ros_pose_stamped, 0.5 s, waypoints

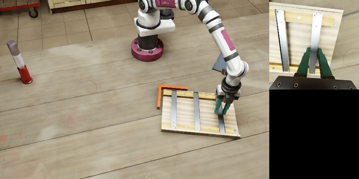R 490 170 793, 0 -1 -100, 37 93 -1, 22. Camera 1045 -352 1668, -65 18 -74, 26 97 0
pose: {position: {x: 0.4904, y: 0.1697, z: 0.7933}, orientation: {x: 0.187, y: 0.982, z: -0.003, w: 0.003}}
gripper: {position: 0.0223}

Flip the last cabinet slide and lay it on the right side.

pose: {position: {x: 0.4905, y: 0.1696, z: 0.7922}, orientation: {x: 0.188, y: 0.982, z: -0.003, w: 0.002}}
gripper: {position: 0.0373}
